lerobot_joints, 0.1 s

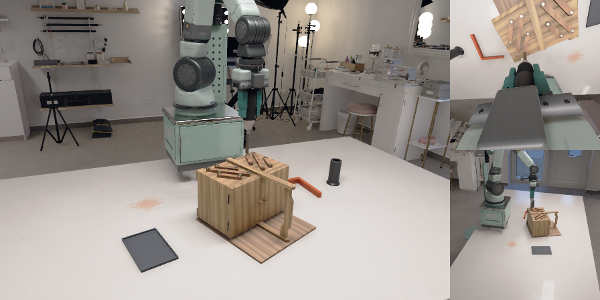R joints -44 4 -31 134 3 43 4, 293 47 305, 0 0 -100, 13 -99 0, 35. Camera 1160 -374 549, -87 35 -35, 37 93 2
{"j1.pos": -44.2, "j2.pos": 3.6, "j3.pos": -30.6, "j4.pos": 134.4, "j5.pos": 3.0, "j6.pos": 42.5, "j7.pos": 3.9, "grip.pos": 37}

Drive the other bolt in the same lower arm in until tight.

{"j1.pos": -44.2, "j2.pos": 3.6, "j3.pos": -30.6, "j4.pos": 134.3, "j5.pos": 3.0, "j6.pos": 42.7, "j7.pos": 4.0, "grip.pos": 0}
